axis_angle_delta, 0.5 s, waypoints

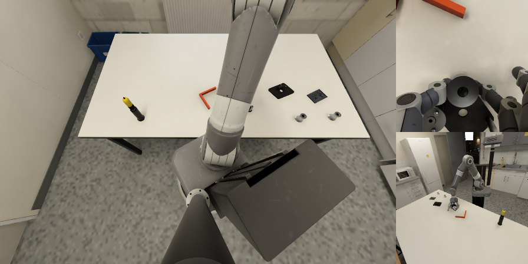R 354 -340 45, 19 -2 -98, 29 -95 7, 27, tips 0 -26 175, 30 94 176, 0 23 178, -30 94 176. Base. Head -30 68. Camera -11 128 764, 32 -19 -93, -50 -87 0

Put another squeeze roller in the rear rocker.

position: 0.0 0.0 -1.2; gripper: 1.2; thumb: 0.0 1.9 -0.7; index: 0.0 0.0 0.0; middle: 0.0 -3.0 -1.3; ring: 0.0 0.0 0.0
base: 0.0 0.0 0.0
